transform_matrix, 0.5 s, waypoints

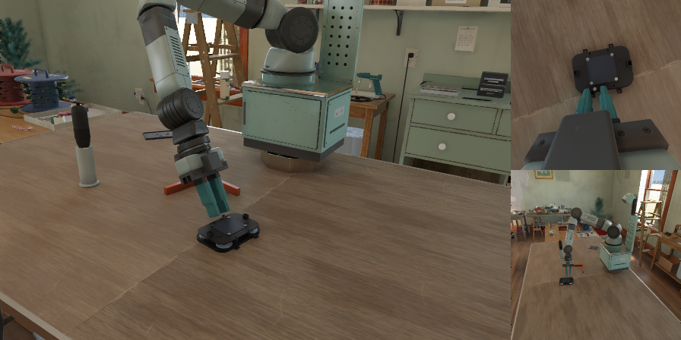R 435 40 34, 9 50 -86, 98 -18 0, 18. Camera 1023 478 414, -80 -48 -37, -52 85 3
matrix: 0.155 0.984 0.091 0.435 0.848 -0.179 0.498 0.040 0.506 0.000 -0.862 0.034; gripper: 0.018

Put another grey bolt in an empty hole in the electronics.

matrix: 0.239 0.960 0.145 0.422 0.820 -0.280 0.499 -0.006 0.519 -0.001 -0.854 0.071; gripper: 0.010
